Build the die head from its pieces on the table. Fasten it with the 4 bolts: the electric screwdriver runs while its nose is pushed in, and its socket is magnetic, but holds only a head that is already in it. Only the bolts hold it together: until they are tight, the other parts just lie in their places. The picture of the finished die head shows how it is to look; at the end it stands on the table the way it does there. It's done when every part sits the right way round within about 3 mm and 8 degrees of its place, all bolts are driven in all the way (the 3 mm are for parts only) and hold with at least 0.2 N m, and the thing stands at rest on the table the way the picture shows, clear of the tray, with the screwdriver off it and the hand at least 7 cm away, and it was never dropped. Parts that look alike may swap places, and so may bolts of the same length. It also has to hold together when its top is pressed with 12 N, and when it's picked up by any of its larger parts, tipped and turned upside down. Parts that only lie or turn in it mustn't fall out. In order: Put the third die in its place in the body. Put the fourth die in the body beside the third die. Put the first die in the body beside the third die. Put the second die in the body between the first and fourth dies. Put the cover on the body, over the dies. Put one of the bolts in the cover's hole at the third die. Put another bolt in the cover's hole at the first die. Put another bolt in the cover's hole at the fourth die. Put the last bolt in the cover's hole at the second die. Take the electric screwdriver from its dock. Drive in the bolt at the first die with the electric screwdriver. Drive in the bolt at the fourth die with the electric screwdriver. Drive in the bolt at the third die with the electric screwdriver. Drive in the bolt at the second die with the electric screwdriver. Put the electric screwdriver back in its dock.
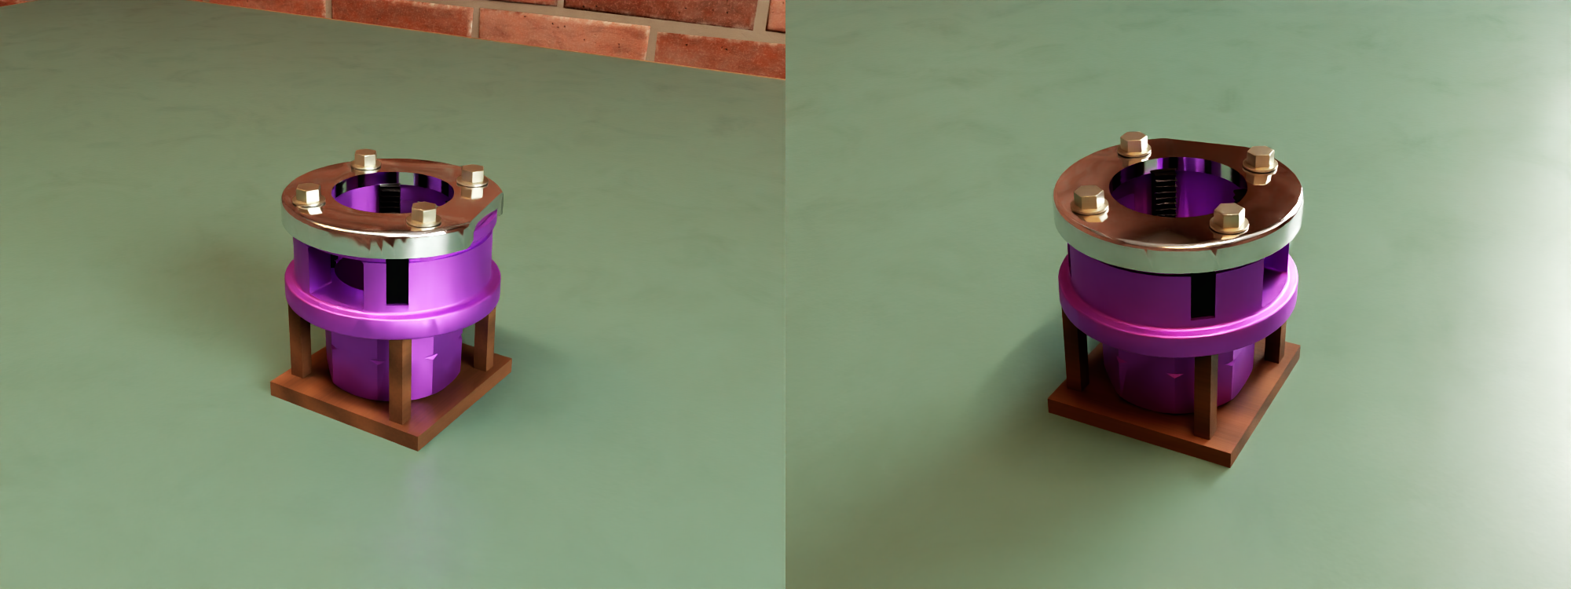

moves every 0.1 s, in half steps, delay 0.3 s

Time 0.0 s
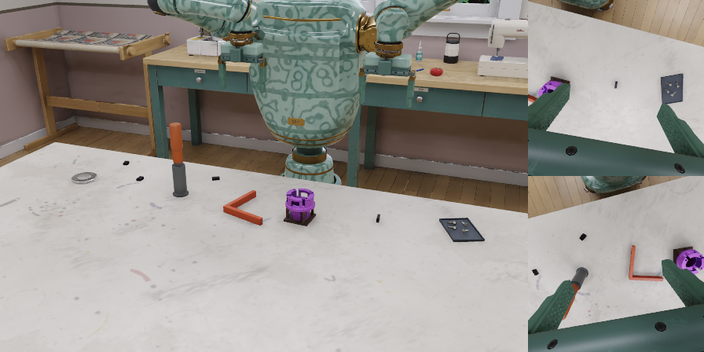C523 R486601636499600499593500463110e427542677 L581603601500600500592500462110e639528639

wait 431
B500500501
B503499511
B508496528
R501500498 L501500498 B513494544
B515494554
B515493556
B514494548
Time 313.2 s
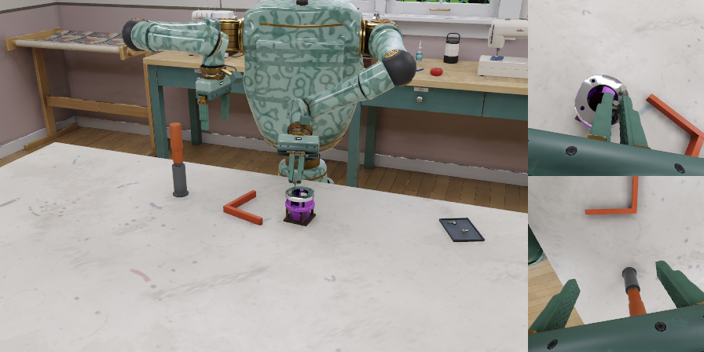C523 R468619616498600501457500410096e410565659 L521651587488566426401500516011e589581609

L500502500
L500504500497500501500
L502504501493500501500
L501502503486500503500
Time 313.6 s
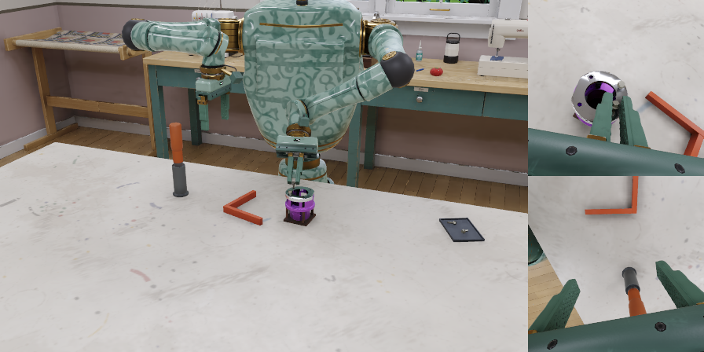C523 R468619616498600501457500410096e410565659 L520652587488566426401500516011e588581609

L500500504477500504500
L500500504470500505500
L500500504468500504500
L502500505468500504500
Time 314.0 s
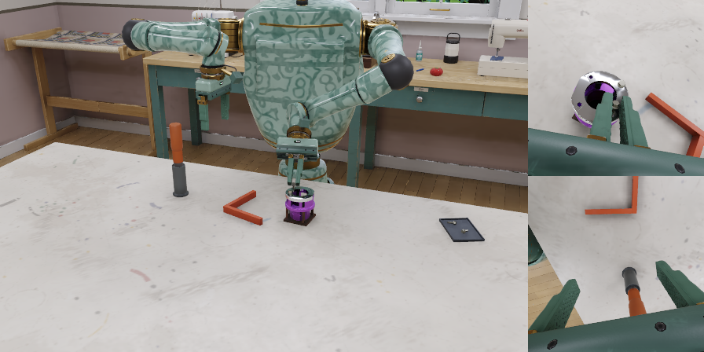C523 R468619616498600501457500410096e410565659 L521653587487560421401499516011e587585609

L502502505470500505500
L502502505474500505500e489538511
L502500505474500505500
L501502507477500504500
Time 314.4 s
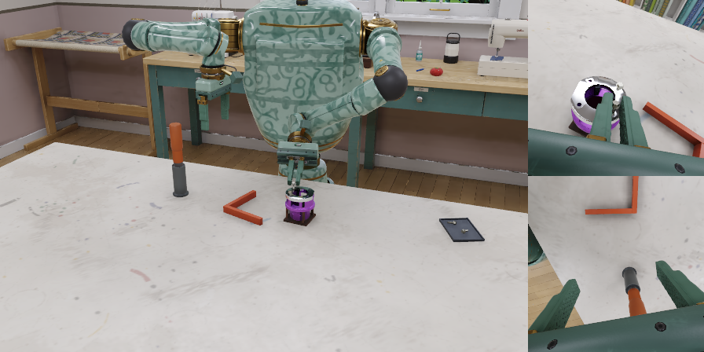C523 R468619616498600501457500410096e410565659 L521653588485539409401499516011e584595612

L502504505484500502500
L501504503490500503500
L499502502
L499502502
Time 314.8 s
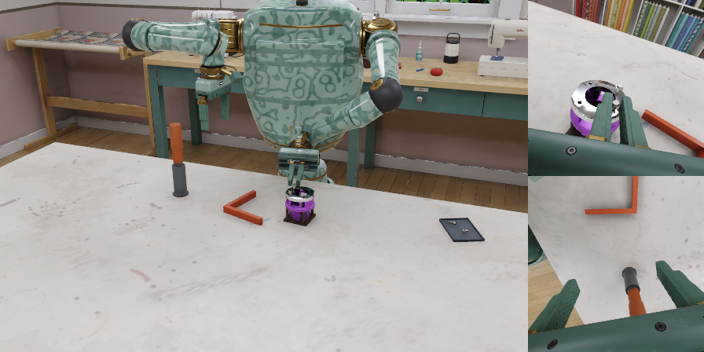C523 R468619616498600501457500410096e410565659 L521653589484522404401499516011e583602614

hold
hold
hold
hold
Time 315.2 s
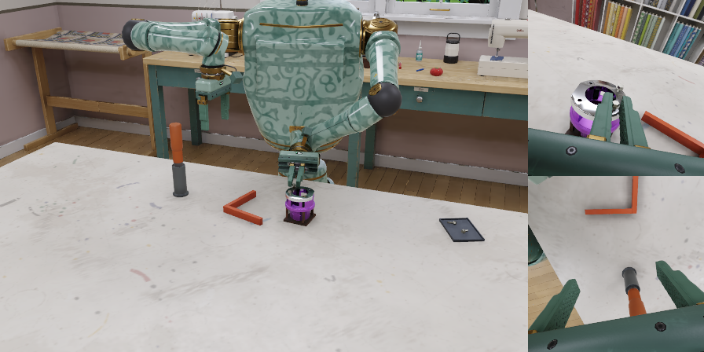C523 R468619616498600501457500410096e410565659 L521654590484519403401499516011e583603614

L502500501501500498515
L502500501501500498508
L500498500500500500500
hold
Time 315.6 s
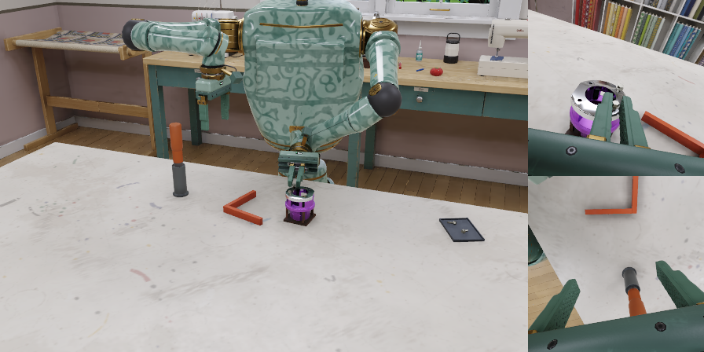C523 R468619616498600501457500410096e410565659 L521654590484519403401499516016e583603614

hold
hold
hold
hold
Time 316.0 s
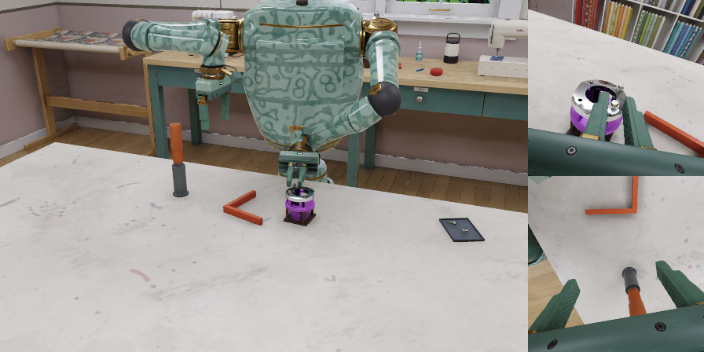C523 R468619616498600501457500410096e410565659 L521654590484519403401499516019e583603614

hold
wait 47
L500492504
L503482510500500500504
L511478511504500502500
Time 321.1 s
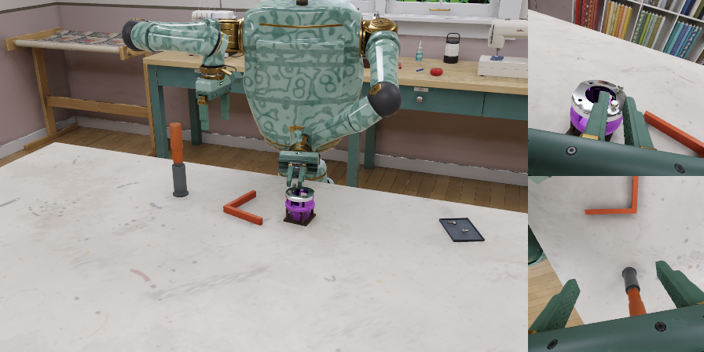C523 R468619616498600501457500410096e410565659 L521654590484519403401499516019e583603614

L519476508507498505500
L537480500513496510500e539472488
L558488491523494514500
L573496486530494517500
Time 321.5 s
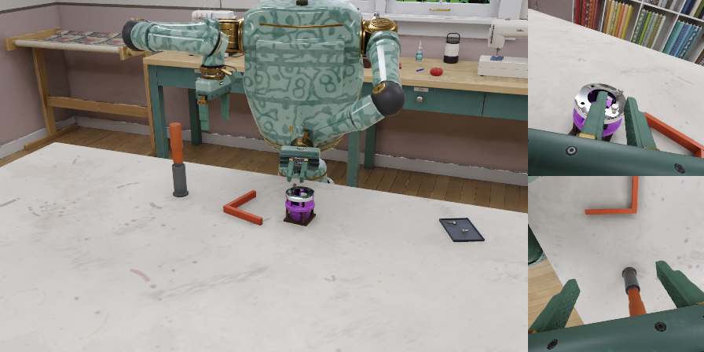C523 R468619616498600501457500410096e410565659 L522650591484521404401498516023e585602614

L578506484532492517505
L576512484532490517500
L576516484532488517500e595472515
L578518484533486515500e602480526
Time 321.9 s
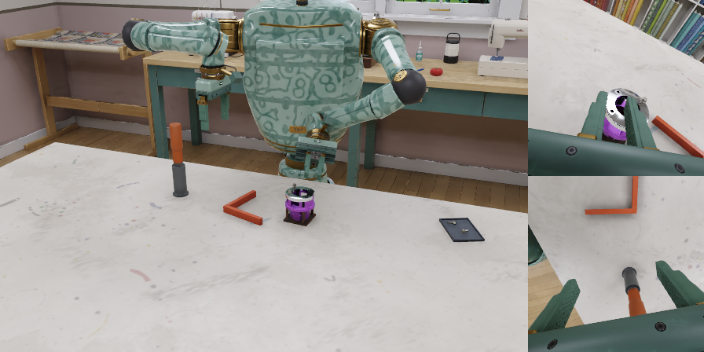C523 R468619616498600501457500410096e410565659 L538649589485539409402483509027e602591611

L578520484533486515500e601484537
L578518484533486515500
L580518483531484513500
L580516483531482513505
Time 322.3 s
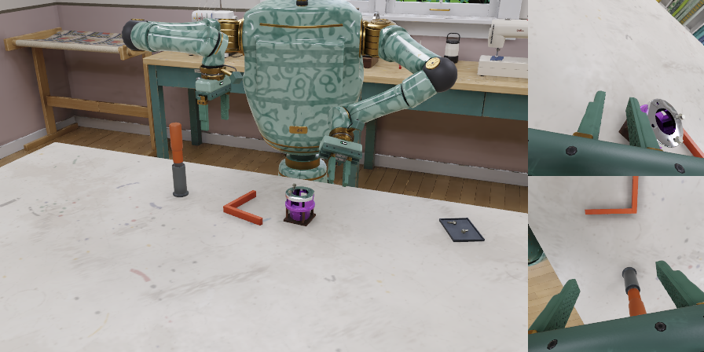C523 R468619615498600501457500410096e410565659 L554653585487559420405470494028e623585616

L577518486531482513500e569486548
L576518488532482511497
L577518486530480510500
L574516483531480508500
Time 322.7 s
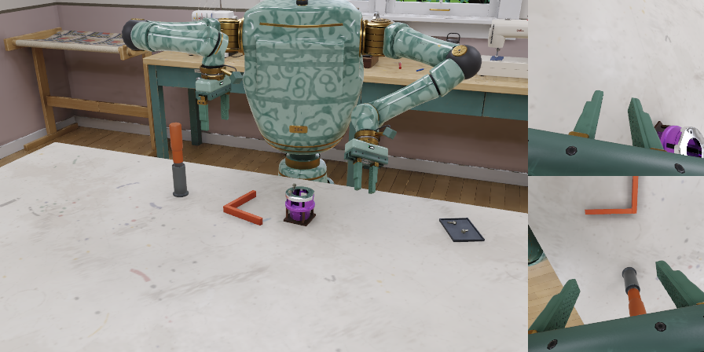C523 R468620616498600501457500410096e410565659 L570657582489573432409465476033e636580623

L575516485531480508500e528488527
L577516486530478506500e525500528
L579518487530478506500
L577516486531476504500
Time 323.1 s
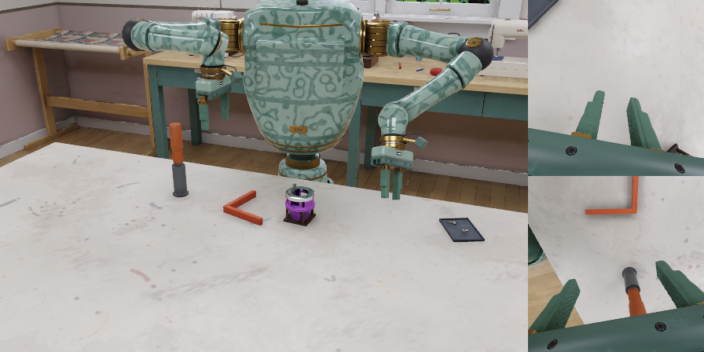C523 R468619616498600501457500410096e410565659 L586661578492586450417467455030e647577631

L578516484530476501500
L576518484530476501500
L578520484530476501500
L574516487529476499500
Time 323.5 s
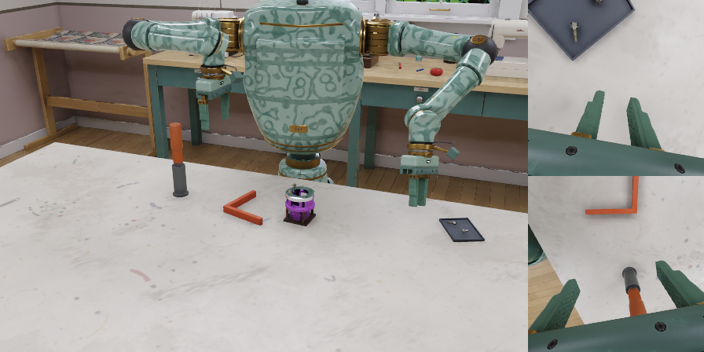C523 R468619616498600501457500410096e410565659 L603665575496595470428476435030e651576636

L570514488527478498500
L554512490520482498500
L537508494514488497500
L520502498507492499500
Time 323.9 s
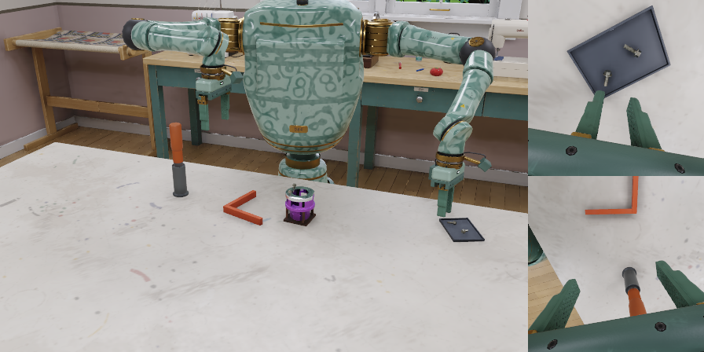C523 R468619616498600501457500410096e410565659 L620669572499600491441492420030e649577634

L506500500
hold
hold
hold
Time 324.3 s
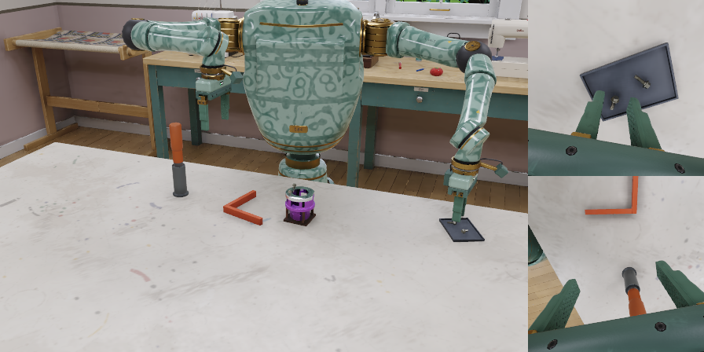C523 R468619616498600501457500410096e410565659 L627670570500600500448500414030e645579631

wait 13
L500500500502502501497
L500504500500504500507
L500508500500504500504
L502510501500504500500
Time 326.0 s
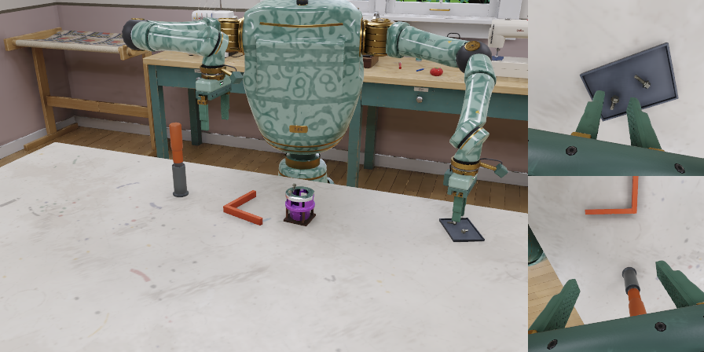C523 R468619616498600501457500410096e410565659 L627671570500600500448500415030e645579630

L500508500501504498500
L500508500501504498500
L500508500
L500508500
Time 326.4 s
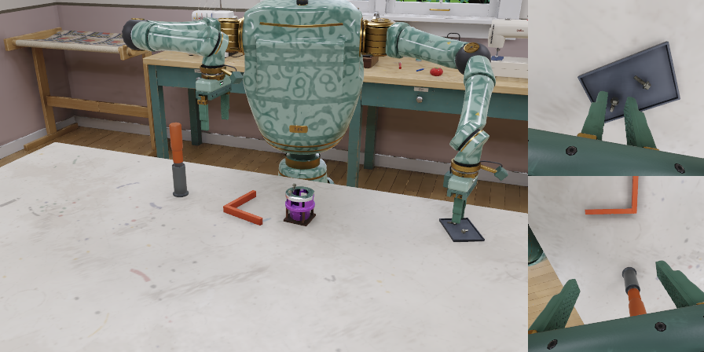C523 R468619616498600501457500410096e410565659 L627672570500600500445500416023e644580630

L500508500500502500503
L499508502
L499506502
L502504501500498500495
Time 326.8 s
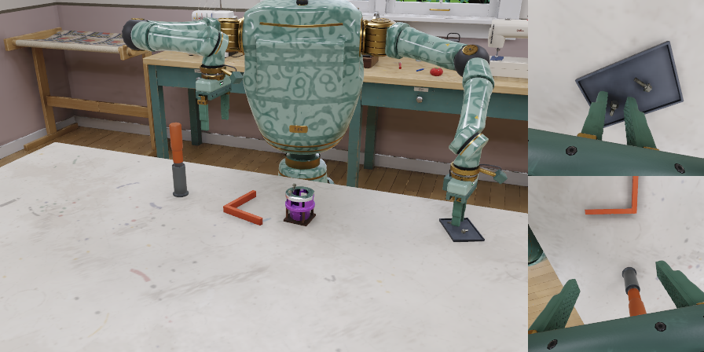C523 R468619616498600501457500410096e410565659 L627674570501600501444501417023e644581629

L502504501
hold
hold
hold
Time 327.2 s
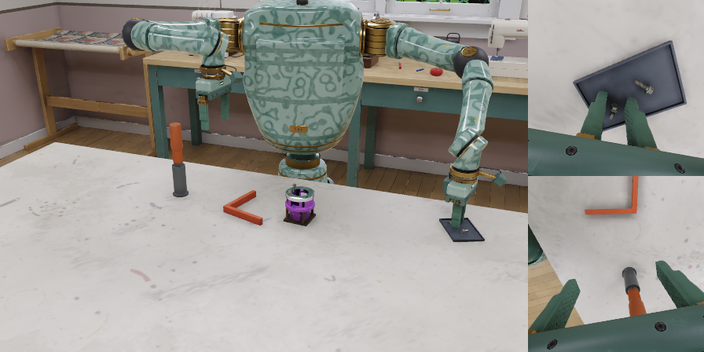C523 R468619616498600501457500410096e410565659 L627676570501600501444501417021e643582629

hold
hold
hold
hold
L500498500500500500480
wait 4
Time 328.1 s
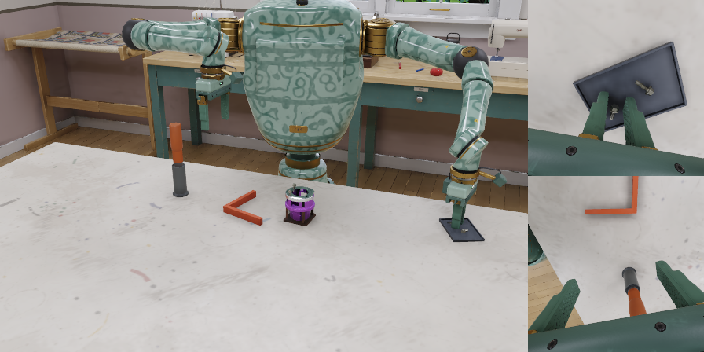C523 R468619616498600501457500410096e410565659 L627676570501600501444501417019e643582629

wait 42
L496492500498502499500
L488476502496504500500
L468466504492508499500
L433468505486516498500
L406472507480522496500
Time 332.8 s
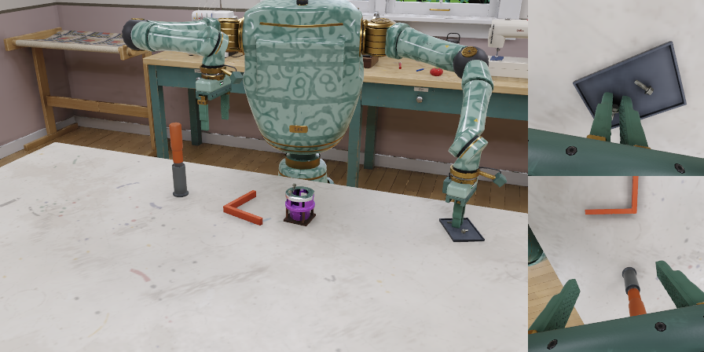C523 R468619616498600501457500410096e410565659 L626675570501600500443500418011e644581630

L396474507478524495500
L394474506476524495500e482482482
L396474507476524495500
L395474509477524493500
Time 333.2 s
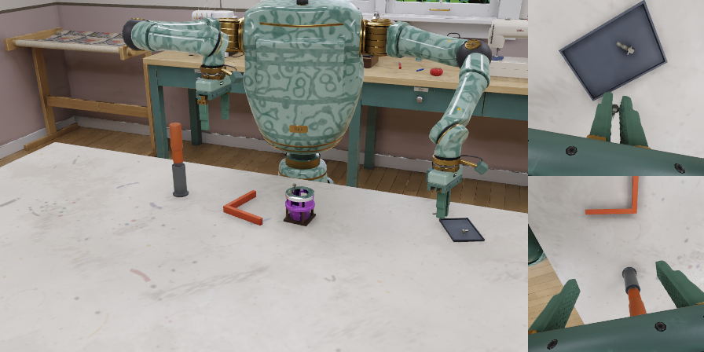C523 R468619616498600501457500410096e410565659 L614669571502599490435494424011e645578630

L396474507478524491500
L396472505478524491500
L394472504476524490500
L394472504477522488500
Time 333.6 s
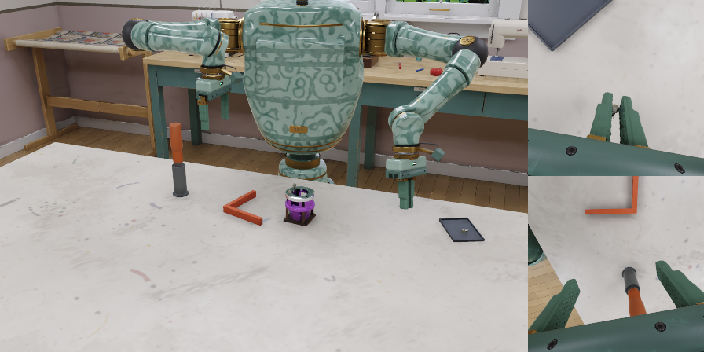C523 R468619616498600501457500410096e410565659 L591663572504596472422485440011e640575625

L394472506477522486500e413490458
L394472506476522484500
L396472507476522484500
L395472509476520484500
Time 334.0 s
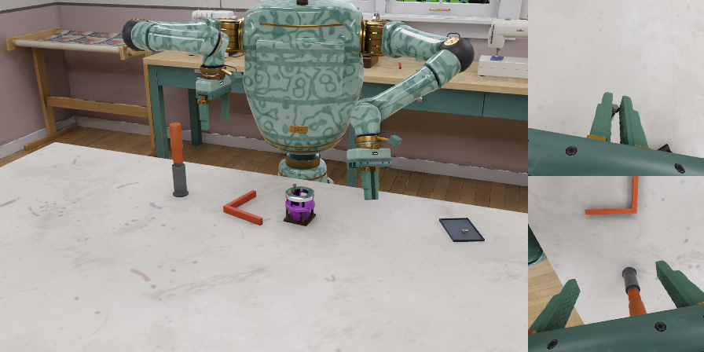C523 R468619616498600501457500410096e410565659 L565657573505588453410483459011e621573614

L396474507476520484500
L398476506479518483500
L404480506479516483500
L422488507482514486500
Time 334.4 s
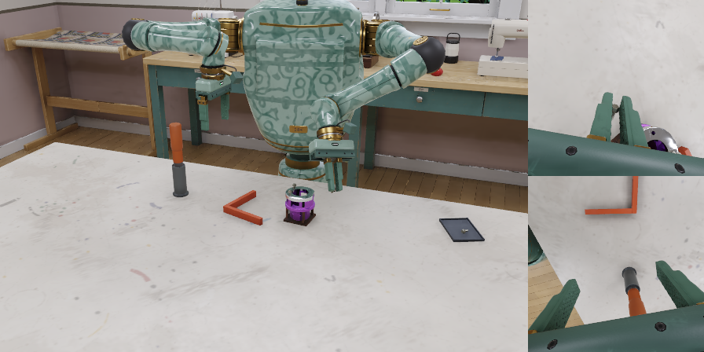C523 R468619616498600501457500410096e410565659 L544651574506579439404488475011e604572610

L452502506489510491500
L480510502
L493508501498502499500
L499502502
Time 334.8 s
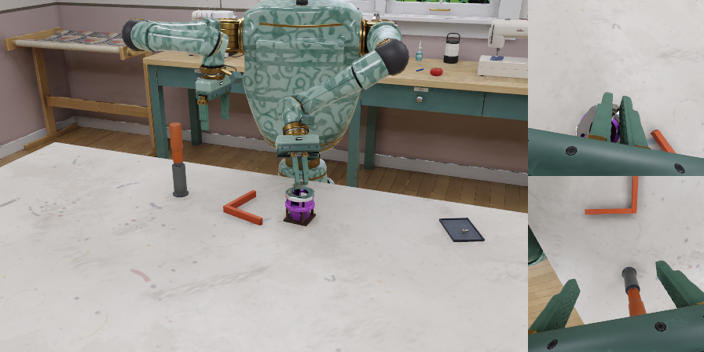C523 R468619616498600501457500410096e410565659 L524647575507568427401498488011e582573609

hold
hold
hold
hold
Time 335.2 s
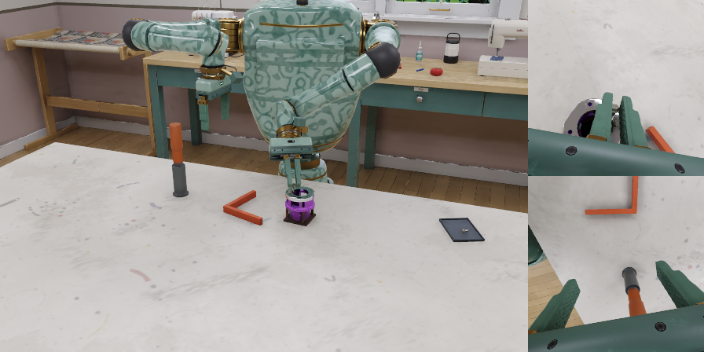C523 R468619616498600501457500410096e410565659 L521649576507566425400500490011e579575609

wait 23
L504500500
L507500499
L510502497e504494500
L512502498
L512500498
L512500498500498500500
